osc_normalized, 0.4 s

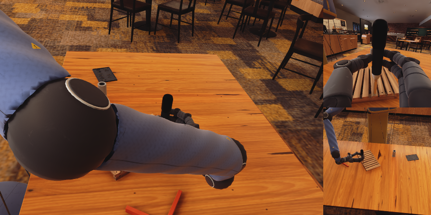R 669 -411 179, -6 100 2, 100 6 0, 21, tips 0 -22 175, 15 22 177, -15 22 177. Base. Camera 274 -962 708, 46 67 -58, 86 -50 10

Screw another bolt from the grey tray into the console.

[-0.031, -0.009, 0.007, 0.000, 0.000, 0.000, 0.92, 0.000, 0.000, 0.000, 0.000, 0.000, 0.000, 0.000, 0.000, 0.000, 0.000, 0.000, 0.000]
